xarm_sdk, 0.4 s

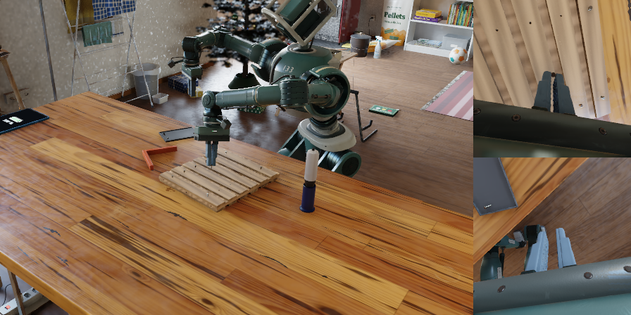R 384 -299 891, 0 -1 -100, 7 -100 1, 14. L 487 238 836, 15 32 -94, 99 -5 15, 6. Base. Camera 965 1601 1592, -34 -82 -45, -93 38 2
right.set_servo_cartesian([383.9, -299.2, 890.8, 179.4, 0.2, 3.9])
right.set_gripper_position(107)
left.set_servo_cartesian([486.6, 237.9, 836.0, 171.1, -18.8, 89.9])
left.set_gripper_position(43)
base.move(0.0, 0.0, 0.0)

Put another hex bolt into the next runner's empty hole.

right.set_servo_cartesian([384.0, -299.2, 890.9, 179.4, 0.2, 3.9])
left.set_servo_cartesian([493.3, 320.9, 827.5, 173.9, -29.7, 87.9])
left.set_gripper_position(0)
base.move(0.2, 0.0, 0.0)
